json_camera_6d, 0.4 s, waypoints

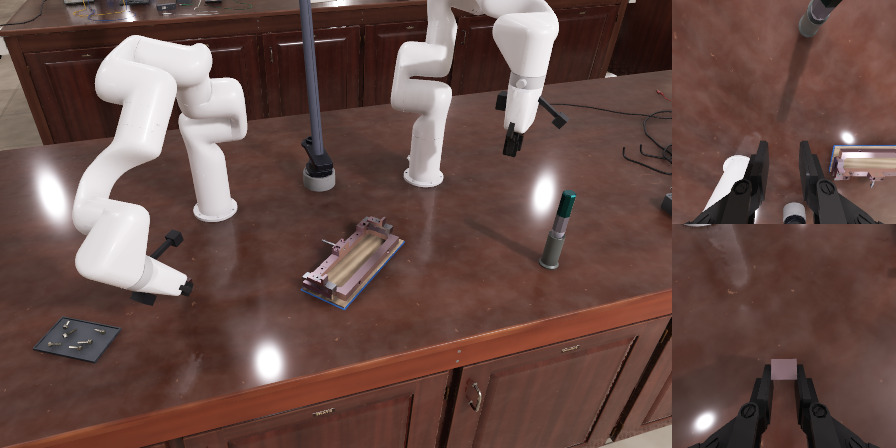R -353 140 1158, 28 29 91, 90 25 -36, 21. L 434 -197 1259, 1 82 58, -55 49 -68, 30. Camera 839, 0 -82 -58
{"right": {"position": [-0.353, 0.140, 1.158], "rotation": [0.331, -0.923, 0.195, 0.900, 0.247, -0.358], "gripper": 0.021}, "left": {"position": [0.434, -0.197, 1.259], "rotation": [0.837, 0.311, -0.450, -0.547, 0.489, -0.680], "gripper": 0.030}}

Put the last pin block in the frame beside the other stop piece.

{"right": {"position": [-0.305, 0.080, 1.132], "rotation": [0.407, -0.820, 0.403, 0.892, 0.260, -0.370], "gripper": 0.000}, "left": {"position": [0.434, -0.197, 1.259], "rotation": [0.837, 0.311, -0.450, -0.547, 0.488, -0.680], "gripper": 0.030}}
